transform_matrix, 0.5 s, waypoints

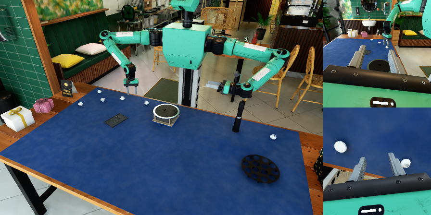R 364 -329 101, 0 0 -100, 47 -88 0, 52. L 462 284 350, 1 -100 0, -99 -1 -17, 52. Base. Camera 1598 478 915, -76 -34 -55, -40 91 0
right matrix: 0.882 0.472 0.003 0.364 0.472 -0.882 -0.001 -0.329 0.002 0.003 -1.000 0.101; gripper: 0.052
left matrix: -0.168 -0.986 0.009 0.462 0.000 -0.009 -1.000 0.284 0.986 -0.168 0.001 0.350; gripper: 0.052
base: 0.000 0.000 0.000

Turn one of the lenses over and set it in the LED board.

right matrix: 0.760 0.650 -0.001 0.334 0.650 -0.760 -0.002 -0.455 -0.002 0.001 -1.000 0.048
left matrix: -0.168 -0.986 0.009 0.462 0.001 -0.009 -1.000 0.284 0.986 -0.168 0.003 0.351
